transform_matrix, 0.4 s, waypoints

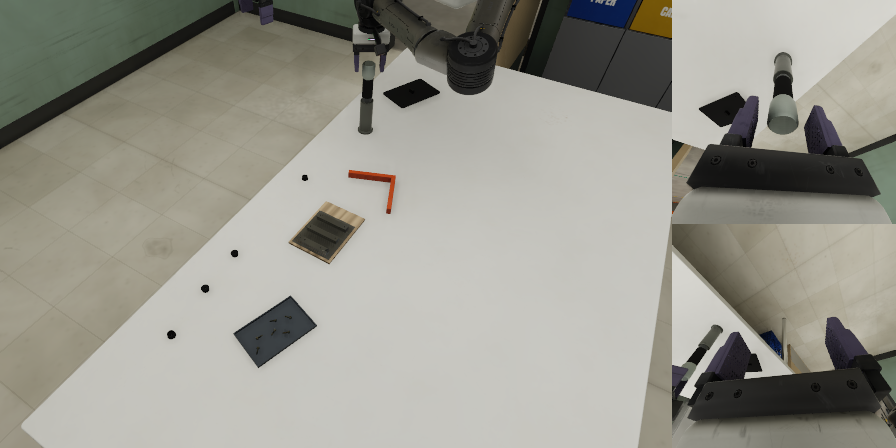R 490 -246 300, 0 0 -100, 0 -100 0, 94. L 344 82 225, 0 0 -100, 77 -64 0, 58. Base. Camera 1157 925 865, -42 -52 -74, -77 64 0
right matrix: 1.000 0.001 0.004 0.490 0.001 -1.000 -0.002 -0.246 0.004 0.002 -1.000 0.300; gripper: 0.094
left matrix: 0.644 0.765 0.003 0.344 0.765 -0.644 -0.002 0.082 0.001 0.003 -1.000 0.225; gripper: 0.058
base: 0.000 0.000 0.000

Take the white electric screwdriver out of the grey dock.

left matrix: 0.643 0.765 0.004 0.344 0.765 -0.643 -0.001 0.081 0.001 0.004 -1.000 0.202; gripper: 0.048
